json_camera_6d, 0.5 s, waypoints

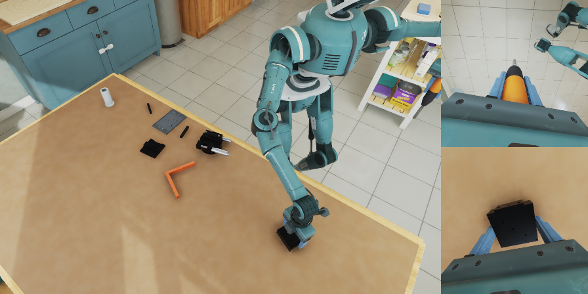R 264 313 1027, 2 63 78, 46 69 -57, 82. L 835 -216 1119, 0 64 77, -68 -57 47, 35. Base. Camera 1019, 0 -64 -77
{"right": {"position": [0.264, 0.313, 1.027], "rotation": [0.890, -0.369, 0.268, 0.456, 0.687, -0.566], "gripper": 0.082}, "left": {"position": [0.835, -0.216, 1.119], "rotation": [-0.735, 0.523, -0.430, -0.678, -0.568, 0.467], "gripper": 0.035}, "base": [0.000, 0.000, 0.000]}

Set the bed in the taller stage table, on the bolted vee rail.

{"right": {"position": [0.268, 0.296, 1.011], "rotation": [0.868, -0.398, 0.296, 0.495, 0.667, -0.556], "gripper": 0.072}, "left": {"position": [0.835, -0.216, 1.118], "rotation": [-0.735, 0.523, -0.431, -0.678, -0.568, 0.467], "gripper": 0.026}, "base": [0.000, 0.000, 0.000]}
